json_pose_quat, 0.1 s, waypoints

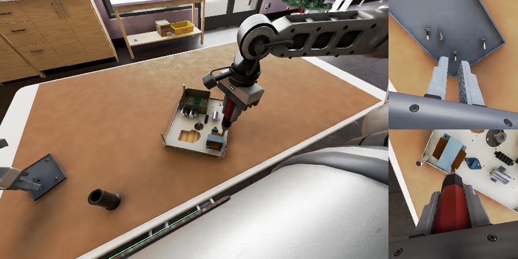R 319 -253 936, 0 2 -100, 100 9 1, 31. L 419 396 796, 0 0 -100, -45 -89 0, 16. Base. Head -25 54. Camera 105 -30 1249, 53 -25 -81, -42 -91 0
{"right": {"position": [0.319, -0.253, 0.936], "rotation": [0.005, -0.675, -0.738, -0.008], "gripper": 0.031}, "left": {"position": [0.419, 0.396, 0.796], "rotation": [0.001, 0.973, -0.230, 0.002], "gripper": 0.016}, "base": [0.000, 0.000, 0.000], "head": [-0.437, 0.944]}

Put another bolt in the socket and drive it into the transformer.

{"right": {"position": [0.318, -0.253, 0.929], "rotation": [0.009, -0.675, -0.737, -0.009], "gripper": 0.000}, "left": {"position": [0.420, 0.396, 0.796], "rotation": [0.001, 0.973, -0.230, 0.001]}, "head": [-0.435, 0.944]}
